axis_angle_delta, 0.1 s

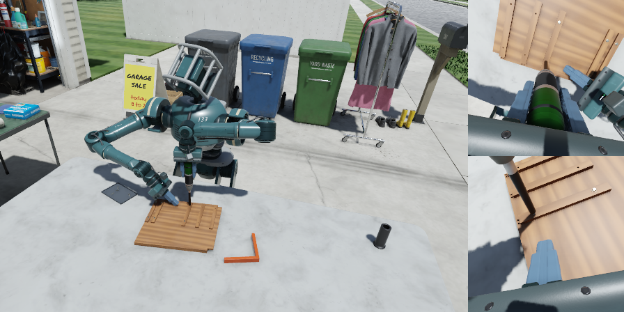R 372 21 30, 0 71 -71, 100 1 0, 0. L 362 87 194, 0 0 -100, 26 -97 0, 35. Base. Camera 1360 533 930, -83 -21 -51, -27 96 4

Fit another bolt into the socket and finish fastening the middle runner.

right position: 0.0 0.0 -0.4; rotation: -0.91 0.41 -0.08 0.5
left position: 0.0 0.0 -0.5; rotation: -0.70 0.63 -0.34 0.1; gripper: 0.0
base: 0.0 0.0 0.0
